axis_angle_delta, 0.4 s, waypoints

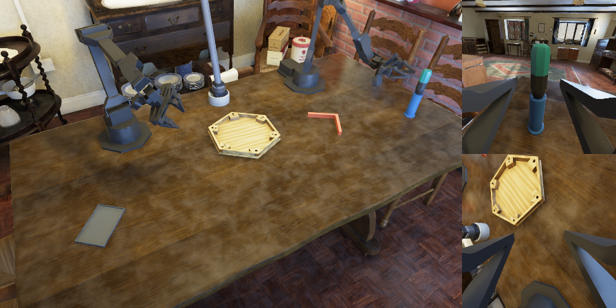R 311 -307 952, -2 53 -85, 70 -60 -39, 66. L 452 696 937, 97 23 -6, 24 -97 1, 56. Camera 1238 -594 1619, -66 35 -66, 47 88 0

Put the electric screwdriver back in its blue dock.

right position: 0.0 0.0 0.0; rotation: -0.18 0.98 0.08 0.1; gripper: 6.6
left position: -1.4 -0.4 1.1; rotation: 0.72 -0.17 -0.67 0.3; gripper: 5.5
